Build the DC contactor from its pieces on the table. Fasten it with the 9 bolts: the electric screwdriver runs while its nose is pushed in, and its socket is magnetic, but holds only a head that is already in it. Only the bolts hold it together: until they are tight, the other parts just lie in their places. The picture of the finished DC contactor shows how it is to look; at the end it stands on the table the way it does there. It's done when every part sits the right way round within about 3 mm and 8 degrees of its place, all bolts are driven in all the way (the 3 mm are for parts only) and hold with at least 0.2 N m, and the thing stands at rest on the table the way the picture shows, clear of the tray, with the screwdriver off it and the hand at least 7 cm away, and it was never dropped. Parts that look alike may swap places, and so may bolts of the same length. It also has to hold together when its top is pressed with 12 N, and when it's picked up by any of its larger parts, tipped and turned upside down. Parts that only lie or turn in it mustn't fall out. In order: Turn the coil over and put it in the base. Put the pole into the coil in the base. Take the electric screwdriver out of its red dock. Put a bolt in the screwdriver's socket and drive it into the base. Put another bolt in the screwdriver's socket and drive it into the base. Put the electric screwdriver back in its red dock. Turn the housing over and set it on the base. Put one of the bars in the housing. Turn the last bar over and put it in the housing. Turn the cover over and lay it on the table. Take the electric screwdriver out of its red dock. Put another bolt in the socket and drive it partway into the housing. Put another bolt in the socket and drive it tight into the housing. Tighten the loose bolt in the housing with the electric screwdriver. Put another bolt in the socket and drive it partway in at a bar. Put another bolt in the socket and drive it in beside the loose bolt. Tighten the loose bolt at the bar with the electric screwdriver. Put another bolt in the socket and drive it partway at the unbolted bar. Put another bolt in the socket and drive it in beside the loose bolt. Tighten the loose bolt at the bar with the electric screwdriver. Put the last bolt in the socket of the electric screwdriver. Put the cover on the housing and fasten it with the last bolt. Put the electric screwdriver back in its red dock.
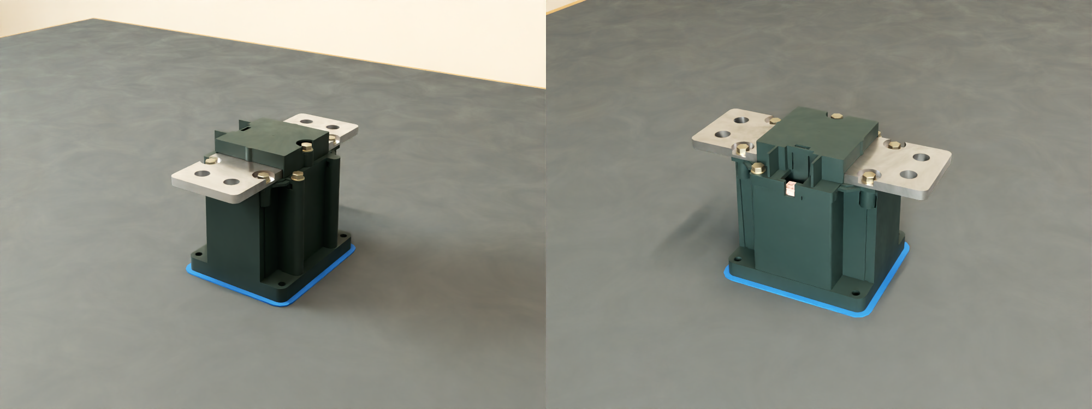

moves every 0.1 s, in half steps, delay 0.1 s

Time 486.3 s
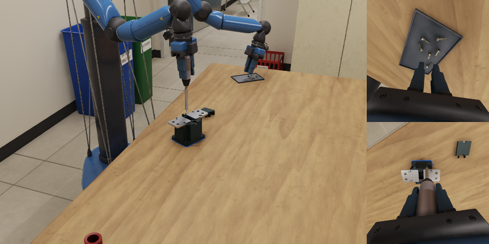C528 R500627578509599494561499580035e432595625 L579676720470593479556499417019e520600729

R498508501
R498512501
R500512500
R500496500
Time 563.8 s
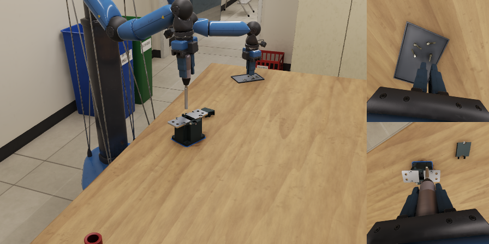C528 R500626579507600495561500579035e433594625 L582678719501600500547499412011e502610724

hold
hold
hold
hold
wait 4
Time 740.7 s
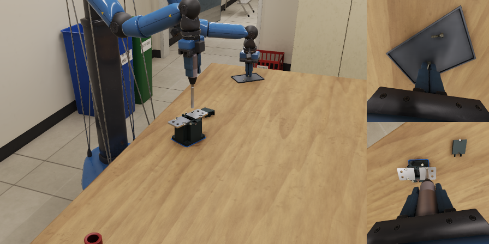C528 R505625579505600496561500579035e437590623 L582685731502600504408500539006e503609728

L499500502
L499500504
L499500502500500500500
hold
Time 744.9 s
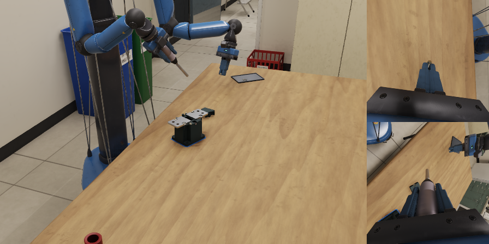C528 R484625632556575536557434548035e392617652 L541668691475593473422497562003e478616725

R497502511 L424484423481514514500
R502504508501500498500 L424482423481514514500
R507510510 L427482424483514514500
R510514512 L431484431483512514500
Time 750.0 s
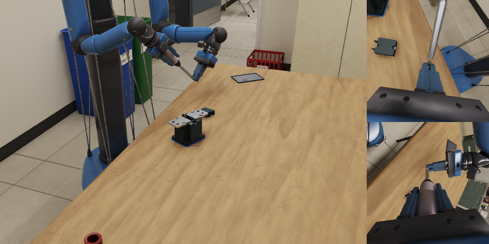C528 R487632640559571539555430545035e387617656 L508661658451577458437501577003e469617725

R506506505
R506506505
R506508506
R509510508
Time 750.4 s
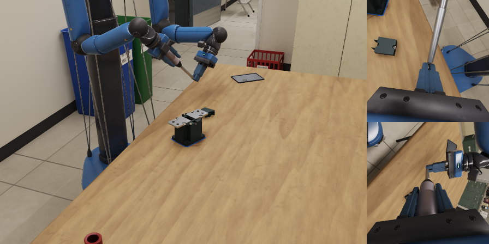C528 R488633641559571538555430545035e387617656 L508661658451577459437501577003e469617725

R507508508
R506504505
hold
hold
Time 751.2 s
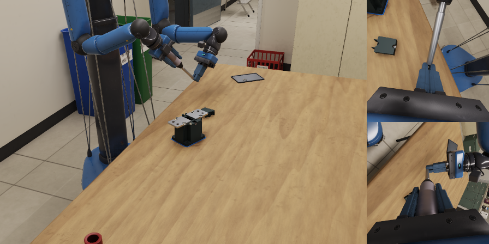C528 R489634642558572538555430546035e387617656 L508662659451577459437501577004e469617725

R499504504 L498494499
R501504502 L497496497
hold
R501500504
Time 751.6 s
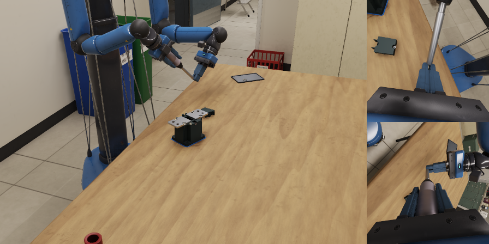C528 R489635642559571538555430545035e387617656 L508662659451577459437501577004e469617725

R501496502
R498494499
hold
hold
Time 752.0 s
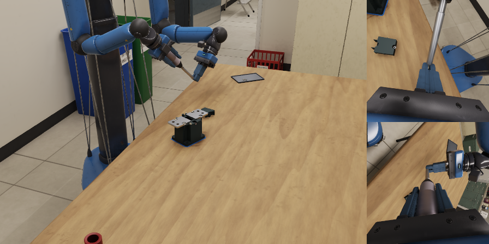C528 R489634641559571538555430545035e387617656 L508661658451577459437501577003e469617725

hold
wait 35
L498500499500500500519
hold
hold
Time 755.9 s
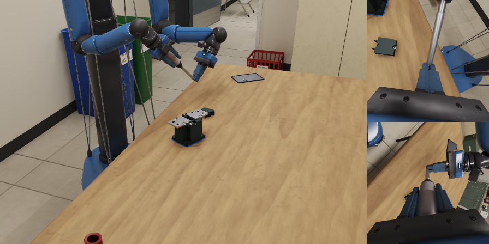C528 R489634641559571538555430545035e387617656 L508661658451577459437501577003e469617725

L500498500
hold
hold
hold
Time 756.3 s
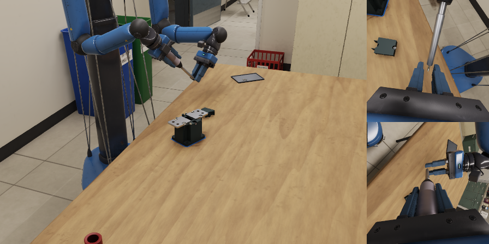C528 R489634642559571539555430545035e387617656 L508661658451577459437501577022e469617725

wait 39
R498494499 L503496503
R494490494 L509490508500502500497
R495486485498500501500 L520488519501504496500
R498482473495498504500 L532492530503506489500
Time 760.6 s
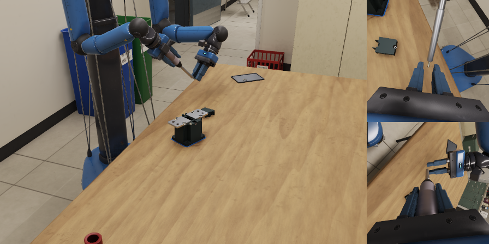C528 R488632640559571538555430546035e388617656 L510660660451577459438502578022e470617725

R506476458490498507500 L548500542507510481500
R515470445486496509500 L561506550511514476497
R523470432485494511500 L573514561513518469500
R530470422481494514500 L582522571514520464497
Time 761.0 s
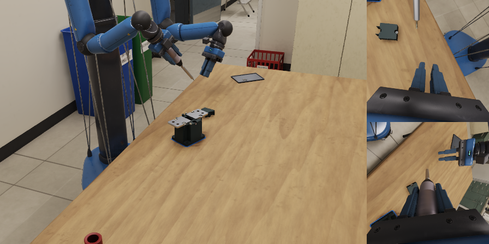C528 R491627628552579533558439554035e399615648 L524661672463588469447507584016e473617724

R535472416477494515500 L584524575515522462500
R536472414477494515500 L583526573517522459497
R536476412478494517500 L583526573517522459500
R535482410477492520500 L584526575517522459500
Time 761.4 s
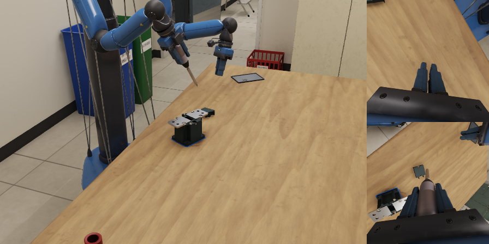C528 R499621609540589521562457566035e417607636 L542667688487598484464510593010e475617724

R536490412477492522500 L586526574517522459500
R536494414479494521500 L585522572517522459500
R537498415480494523500 L582522571517522459500
R535502416480492523500 L580522570515522462500
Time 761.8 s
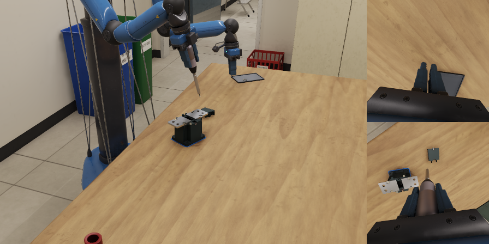C528 R507620589522597509564479574035e432595625 L561672703515599496483507598010e475617725

R530504426481492520500 L569520560515518466500
R524506434484494517500 L560516551511514469500
R518508450488496514500 L543512537508510479500
R513510467490498509500 L528508523506508486500
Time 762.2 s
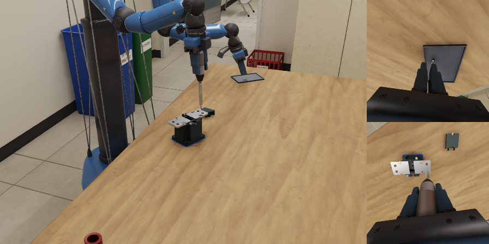C528 R512622574507600499561497579035e443582619 L574676715535594501495501600010e475617726

R505510484495498506500 L514504512
R500508494
hold
R498500501
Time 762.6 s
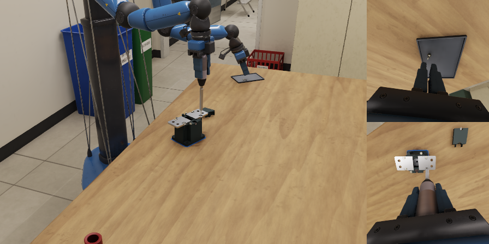C528 R513624572505600497561500579035e444579618 L576676716538592502497499600010e475617726

hold
R500498500498500501500
hold
hold
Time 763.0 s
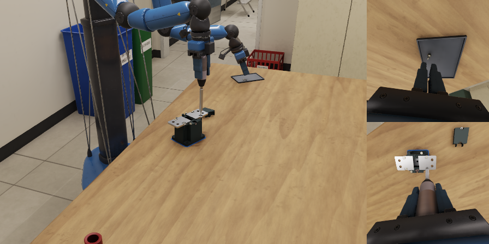C528 R513624572505600496561500579035e444579618 L576676716538592502497499600010e475617726

hold
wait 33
R498498501
R498502501
R498506501
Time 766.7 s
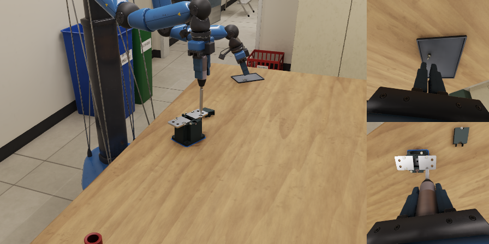C528 R513624572505600496561500579035e444579618 L576676716538592502497499600010e475617726

R498508501
R500506500
R500504500
R500504500
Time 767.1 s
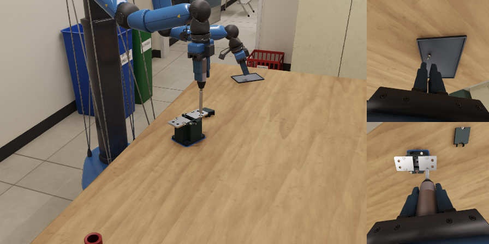C528 R513626572505600496561500579035e444580618 L576676716538592502497499600010e475617726

R500506500
R500504500
R498504501
R498504501
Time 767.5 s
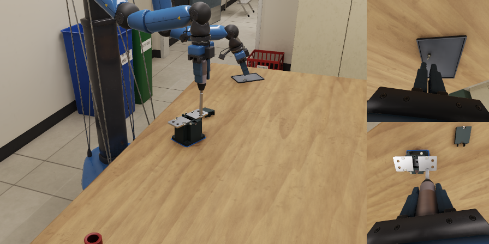C528 R513628571504600496561500579035e444580618 L576676716538592502497499600010e475617726

R498504501
R500504500
hold
hold
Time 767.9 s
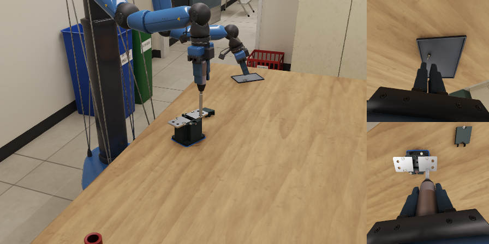C528 R513629572505600496561500579035e444580618 L576676716538592502497499600010e475617726

hold
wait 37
R500506500
R500508500
R500512500
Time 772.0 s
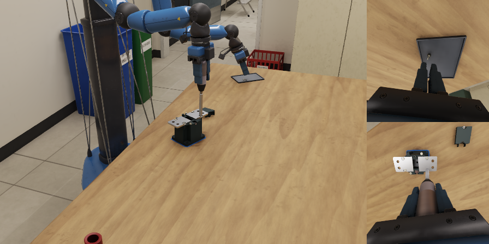C528 R513629572504600496561501579035e444580618 L576676716538592502497499600010e475617726

R500512500
R500512500
hold
R500512500
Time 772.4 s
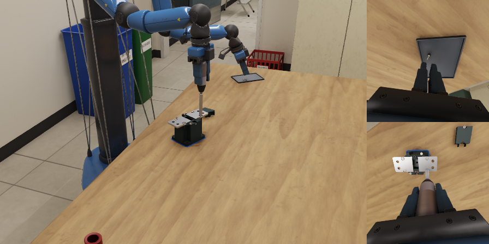C528 R513630572504600496561501579035e444580618 L576676716538592502497499600010e475617726

hold
hold
hold
hold
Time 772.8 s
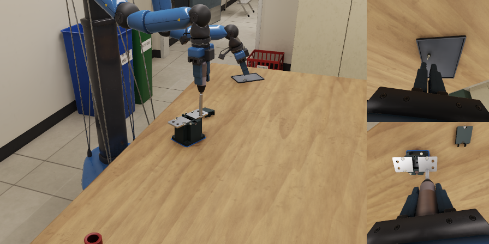C528 R513630572504600496561501579035e444580618 L576676716538592502497499600010e475617726

hold
hold
hold
hold
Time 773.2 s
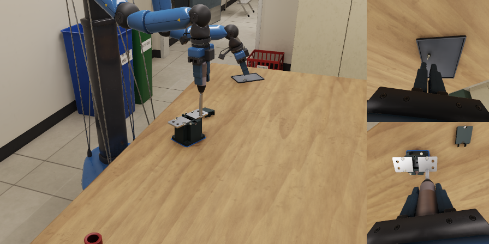C528 R513630572504600496561501579035e444580618 L576676716538592502497499600010e475617726

hold
hold
hold
hold
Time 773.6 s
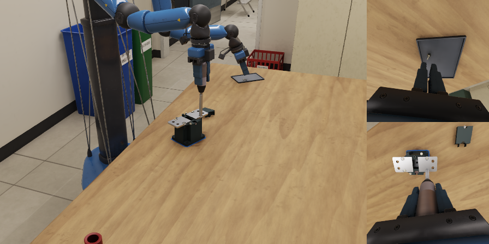C528 R513630572504600496561501579035e444580618 L576676716538592502497499600010e475617726

hold
hold
hold
hold
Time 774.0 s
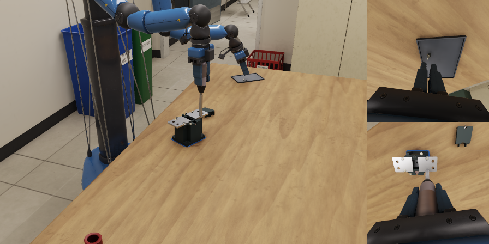C528 R513630572504600496561501579035e444580618 L576676716538592502497499600010e475617726

hold
hold
R500510500
hold
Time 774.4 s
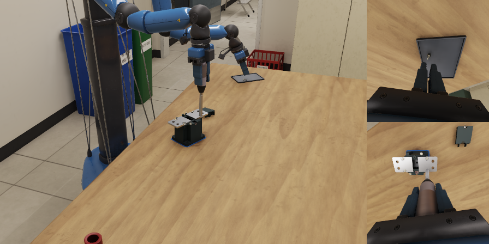C528 R513630572504600496561501579035e444580618 L576676716538592502497499600010e475617726

R500510500
hold
hold
hold
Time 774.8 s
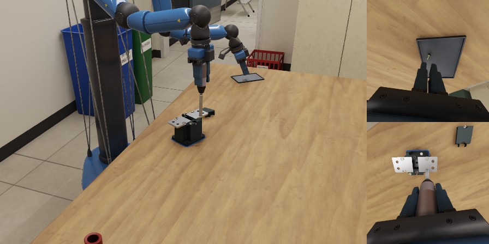C528 R513631572504600496561501579035e444580618 L576676716538592502497499600010e475617726

hold
R498508499
hold
R499510498
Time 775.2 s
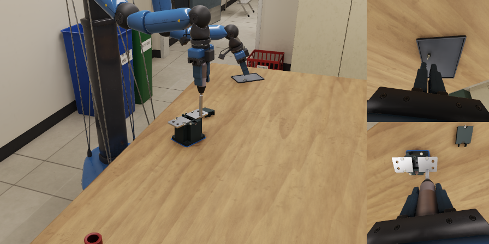C528 R513631572505600496561500579035e443580618 L576676716538592502497499600010e475617726

hold
R500508500
hold
hold
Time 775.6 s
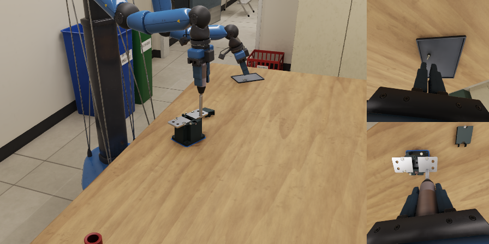C528 R513631571505600496560500580035e444580618 L576676716538592502497499600010e475617726

hold
hold
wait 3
R500506500
R500502500
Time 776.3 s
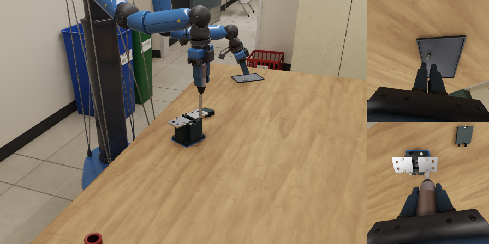C528 R513631572505600496561500579035e444580618 L576676716538592502497499600010e475617726

R498494501
R497484503
R490476509
R482468518
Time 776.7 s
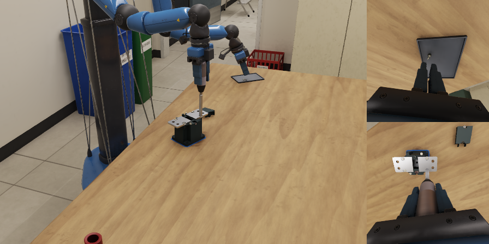C528 R512628572505600496561500579035e443582619 L576676716538592502497499600010e475617726

R475478527
R470490530500502500500
R471500528
R482504518502500499500
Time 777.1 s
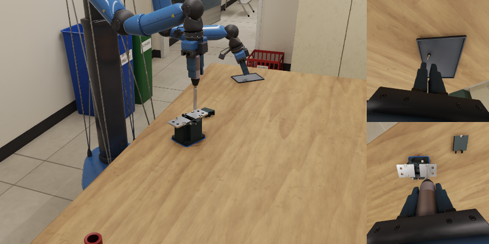C528 R507626578505600496562500579035e439587622 L576676716538592502497499600010e475617726

R492504509
hold
hold
hold
hold
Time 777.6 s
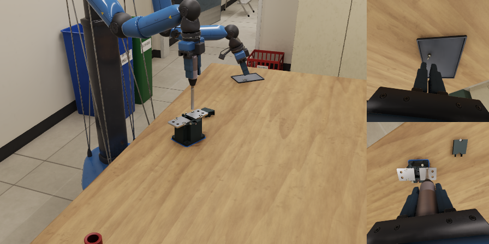C528 R505626579505600496561500579035e437590623 L576676716538592502497499600010e475617726

hold
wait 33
R498502501
R498508501
R498508501
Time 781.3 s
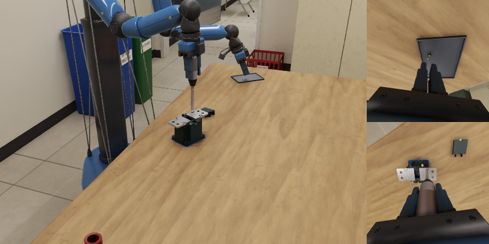C528 R505628579505600496561500579035e437590623 L576676716538592502497499600010e475617726

R498506501
R498504501
R498504501
R500504500
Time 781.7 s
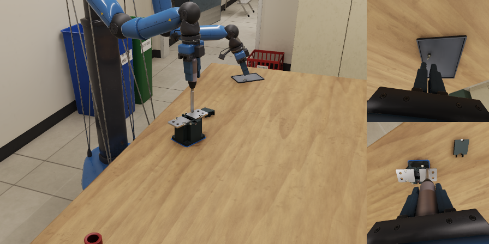C528 R505629579505600496561500579035e437591624 L576676716538592502497499600010e475617726

R501508502
R501510502
R500512500
R500512500
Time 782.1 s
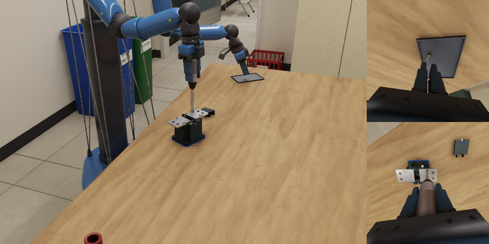C528 R505630579505600496561500579035e437591624 L576676716538592502497499600010e475617726

R500512500
R500510500
hold
R500508500
